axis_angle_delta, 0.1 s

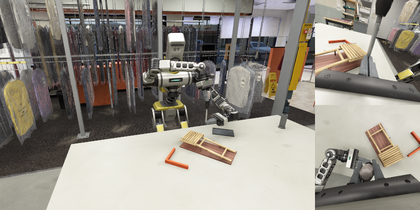R 474 98 283, 35 17 -92, 42 -91 0, 27. L 467 106 111, 0 -99 -13, -100 0 0, 2. Base. Camera 1436 -471 630, -92 22 -34, 24 97 -2

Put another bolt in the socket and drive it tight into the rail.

right position: 0.0 0.0 0.2; rotation: 0.50 -0.62 -0.60 0.1; gripper: 0.0
left position: 0.0 0.0 -0.1; rotation: 0.96 0.21 0.20 0.2; gripper: 1.7
base: 0.0 0.0 0.0
